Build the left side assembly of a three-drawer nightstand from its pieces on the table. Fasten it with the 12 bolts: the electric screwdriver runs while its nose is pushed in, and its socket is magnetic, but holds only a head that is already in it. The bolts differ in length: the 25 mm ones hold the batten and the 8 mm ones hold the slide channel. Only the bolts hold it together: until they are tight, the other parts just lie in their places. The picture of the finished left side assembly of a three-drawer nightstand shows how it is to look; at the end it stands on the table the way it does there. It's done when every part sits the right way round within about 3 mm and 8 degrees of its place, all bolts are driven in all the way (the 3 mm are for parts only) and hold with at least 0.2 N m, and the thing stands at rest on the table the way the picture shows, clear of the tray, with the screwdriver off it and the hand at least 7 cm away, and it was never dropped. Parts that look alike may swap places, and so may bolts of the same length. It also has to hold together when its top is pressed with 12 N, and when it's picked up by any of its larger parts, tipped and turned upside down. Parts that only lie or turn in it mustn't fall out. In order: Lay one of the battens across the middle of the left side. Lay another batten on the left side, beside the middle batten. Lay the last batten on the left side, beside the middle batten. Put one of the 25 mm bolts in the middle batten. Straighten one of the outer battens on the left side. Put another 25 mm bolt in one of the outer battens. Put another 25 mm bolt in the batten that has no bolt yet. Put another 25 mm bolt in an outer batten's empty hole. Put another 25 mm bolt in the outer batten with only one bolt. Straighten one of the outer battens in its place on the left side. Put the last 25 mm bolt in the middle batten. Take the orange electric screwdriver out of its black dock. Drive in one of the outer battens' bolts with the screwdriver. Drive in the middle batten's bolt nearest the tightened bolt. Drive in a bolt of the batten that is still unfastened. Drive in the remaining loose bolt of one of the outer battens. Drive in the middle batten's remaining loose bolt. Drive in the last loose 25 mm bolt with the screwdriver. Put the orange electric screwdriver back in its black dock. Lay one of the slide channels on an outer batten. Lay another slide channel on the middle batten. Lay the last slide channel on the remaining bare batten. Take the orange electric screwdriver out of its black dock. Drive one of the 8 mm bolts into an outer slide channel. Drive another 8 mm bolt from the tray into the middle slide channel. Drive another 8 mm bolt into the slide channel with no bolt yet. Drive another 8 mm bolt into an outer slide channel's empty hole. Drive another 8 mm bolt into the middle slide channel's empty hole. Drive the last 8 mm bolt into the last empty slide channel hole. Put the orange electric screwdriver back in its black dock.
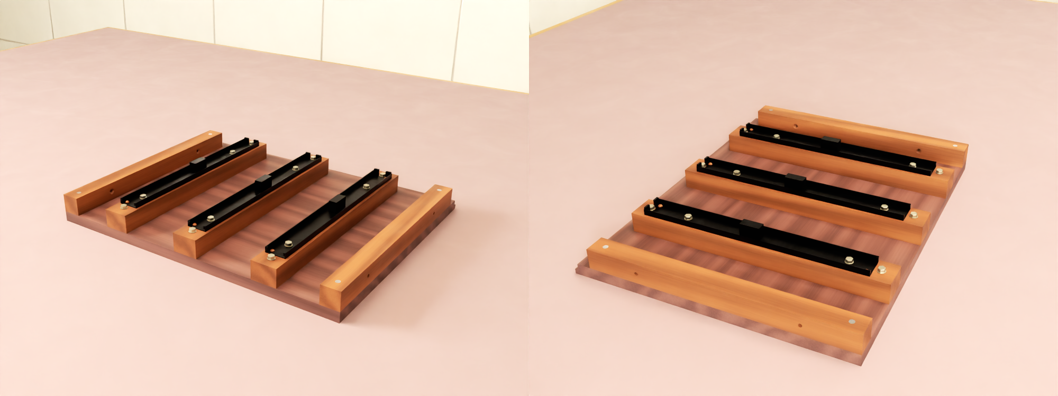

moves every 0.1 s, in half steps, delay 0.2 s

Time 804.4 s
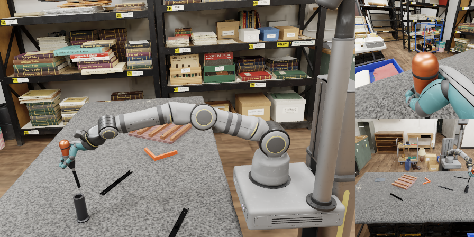C522 R390625476447572456437501578000t512531601i517538603m503536601e510592486

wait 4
R502494502
R502480502e501484508
R502464502e501466508
R502448502e501450506
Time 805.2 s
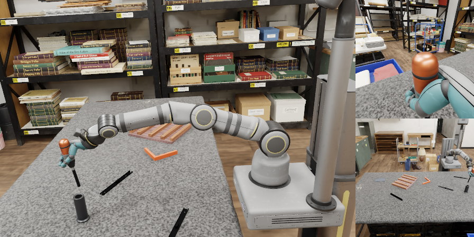C522 R390624476447572456437501578000t512531601i517538603m503536601e510592486

R502448502e500448502
R502458500
hold
hold
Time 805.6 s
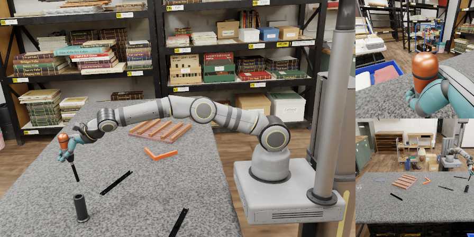C522 R390618476447572456437501578000t512531601i517538603m503536601e510586487

hold
hold
hold
hold
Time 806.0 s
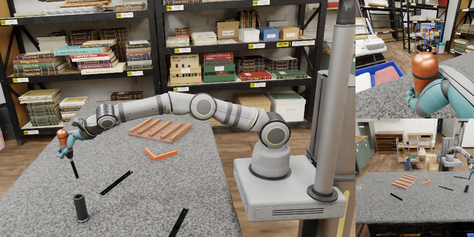C522 R390615475447572456437501578000t512531601i517538603m503536601e510584487

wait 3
R506500497500498500500
R511502491500496500500
R522508479500492502500
R533514468498488502500
R544520459498484502500
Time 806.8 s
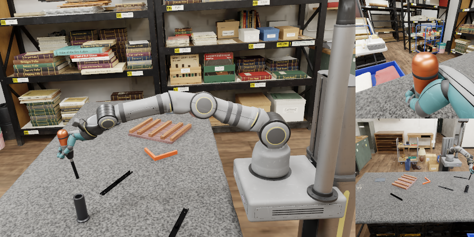C522 R391616475447572455436501577000t512531601i517538603m503536601e511583487

R553524452496480502500
R556526447496478500500
R558526445496478500500
R558526445498478500500
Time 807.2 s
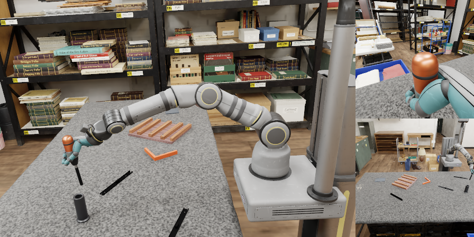C522 R397619468450570450430501571000t512531601i517538603m503536601e515575488

R556526445498478500500
R554526445496478502500
R554528443496478502500t502515494
R556528441496478502500i498482490
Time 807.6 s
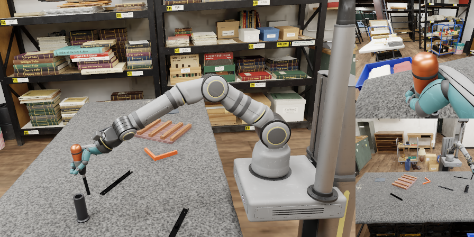C522 R406624459455569443422501563000t512531601i517538603m503536601e520568486

R558528441496478500500e523474457
R558526441496480500500e521478455
R556526443496478500500
R556528443496478500500
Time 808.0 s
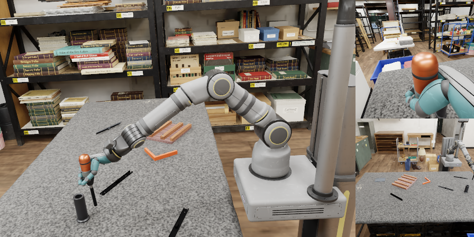C522 R414628449461567437415501553000t512530601i517538603m503536601e523564481

R554528445496478500500
R556526443498478500500
R556526443498480500500
R556526443496478500500
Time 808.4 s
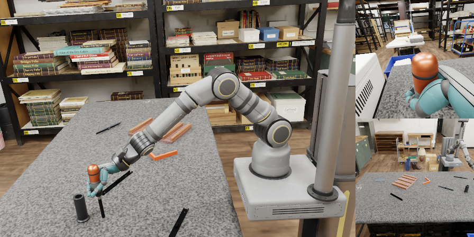C522 R423633440469566431410501543000t512530601i517538603m503536601e526562475

R554528445496478500500e511500473
R554528443496478500500
R552530442496478500500
R548528446496480500500
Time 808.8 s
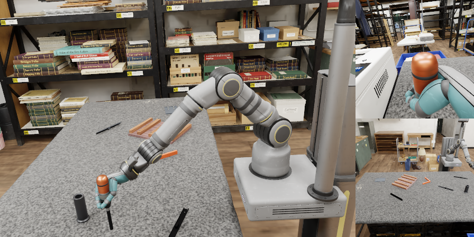C522 R431637431477564427405501532000t512530601i517538603m503536601e528561472

R543524455496484500500
R532516466498488500500
R524510477498492500500
R513504488500494500500
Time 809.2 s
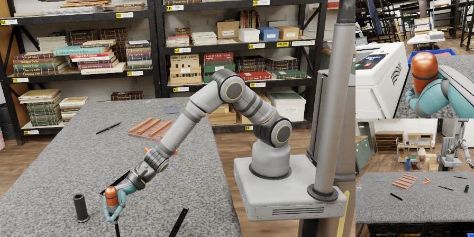C522 R439642422484562424402502522000t512530601i517538603m503536601e529562468

R507502495t503515495
hold
hold
hold
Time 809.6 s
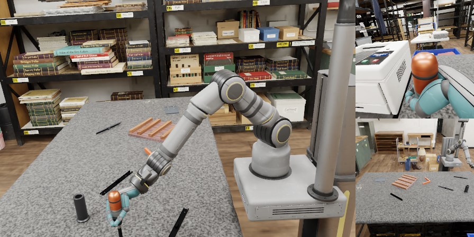C522 R441643420486562423402501519000t513530601i517538603m503536601e529562467

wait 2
B500499500
B500495500
B499489500
Rt502516495 B498483500
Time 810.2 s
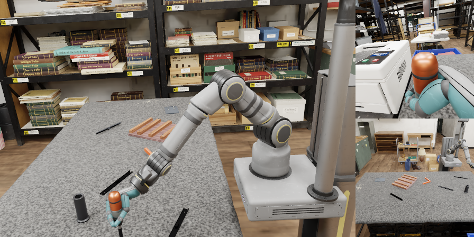C522 R441643419486562423402501519000t513530601i517538603m503536601e529562467

B498478500
B497472500
B497467499
B496462499
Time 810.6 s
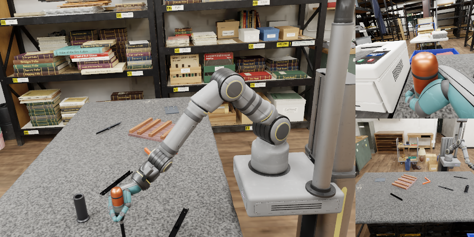C522 R442643426486562423402501519000t513530601i517538603m503536601e530562473

B496457500
B496452500
B496448499
B495444499
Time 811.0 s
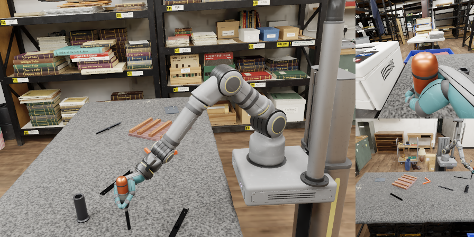C522 R444643441486562423402501519000t513530602i517538603m503536601e531562489

B494440500
R500496502 B494437500
B494434499
B494431499
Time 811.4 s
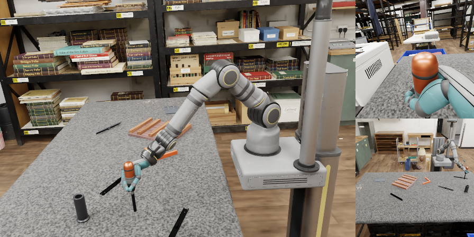C522 R446643465486562423402502519000t513530602i517538603m503536601e533562512

B493428499
B493426499
B493425499
B493424499
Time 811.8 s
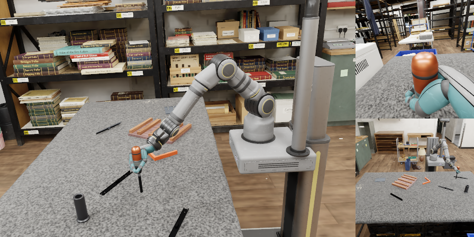C522 R448643493486562423402502519000t513530602i517538603m503536601e536562540

B493423499
B493422500
B493422500
B493423499
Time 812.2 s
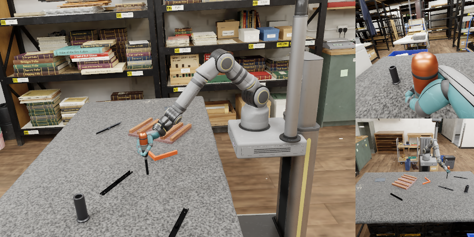C522 R452643525486562423402501519000t513530602i517538603m503536601e540562572

B493424499
B493426499
B493427499
B493429499
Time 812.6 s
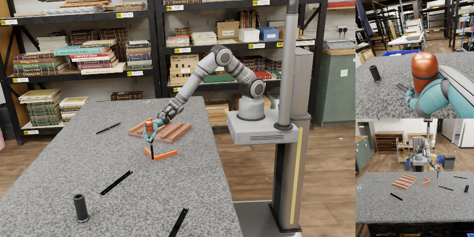C522 R455643558486562423402501520000t513530602i517538603m503536601e543562604

B494431500
B494435500
B494438499
B495441499
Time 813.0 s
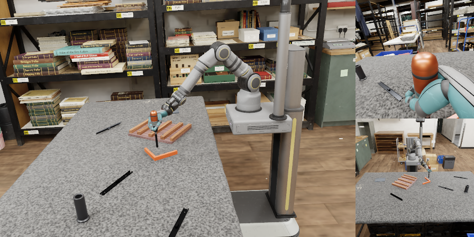C522 R458643588485562423402501520000t513530602i517538603m503536601e546562634

B495445500
B495449500
B496454499
B496459499
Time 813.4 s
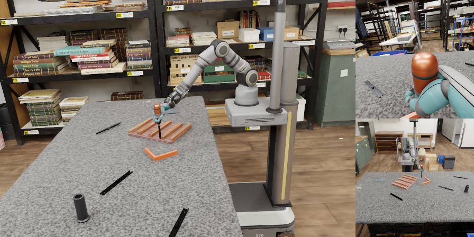C522 R461643613485562423402502520000t513530602i517538603m503536601e549562659

B497464500
B497468500
B498474500
B498479500
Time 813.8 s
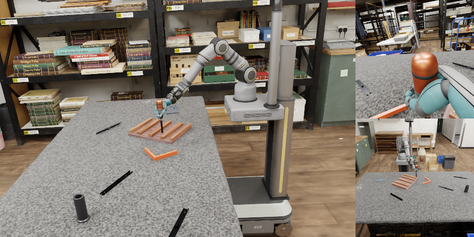C522 R463643631485562423402502520000t513530602i517538603m503536601e551562677

B499485500
B499490500
hold
hold
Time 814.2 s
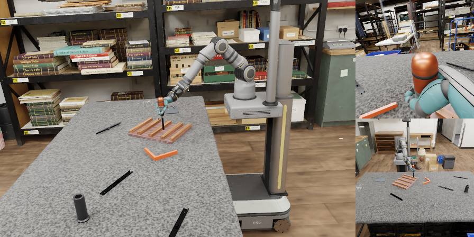C522 R464643640485562423402501520000t513530602i517538603m503536601e552562686

hold
hold
hold
hold
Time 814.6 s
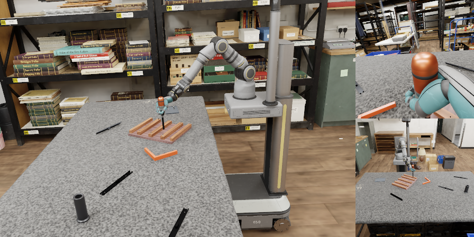C522 R464643641485562423402501520000t513530602i517538603m503536601e552562687

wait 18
Rt501516495
hold
hold
Rt502516494
hold
hold
Rt502515495
hold
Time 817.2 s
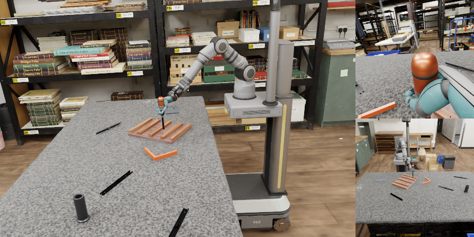C522 R464643641485562423402501520000t512530601i517538603m503536601e552562687

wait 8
R500498502
R500500500
R500504498
R498508496
R497510494
R497510494
R497510492
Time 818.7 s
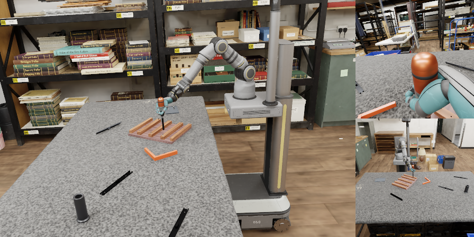C522 R464644640485562423402502520000t512530601i517538603m503536601e552563687

R497510492i498481489
R495510493
R495510495
R498508496
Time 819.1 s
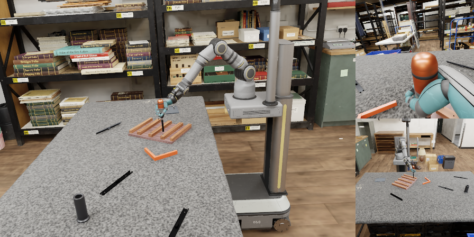C522 R463646639485562423402502520000t512530601i517538603m503536601e551564685

R498510498
R498510500
R498510502
hold
